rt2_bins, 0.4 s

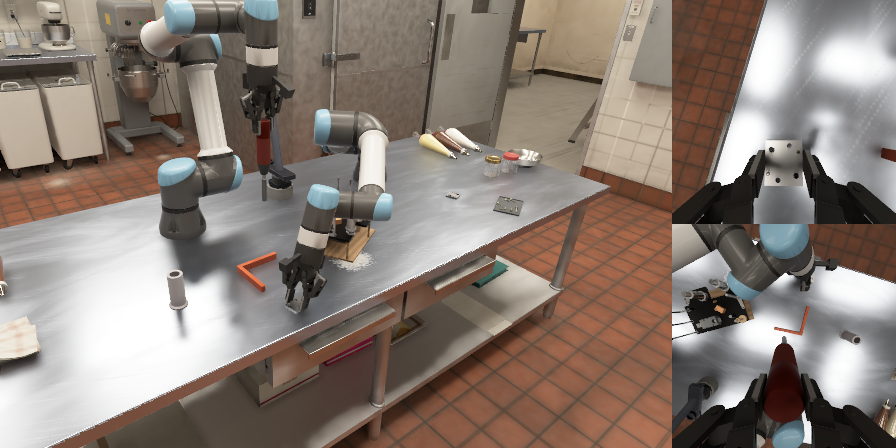R 414 -307 432, -3 0 -100, 26 -97 -1, 37. L 630 -345 31, 8 -33 -94, -97 -23 0, 41. Camera 1461 -911 775, -68 56 -46, 62 79 4

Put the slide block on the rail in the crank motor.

0 128 128 128 128 128 128 254 128 128 133 128 128 128 167
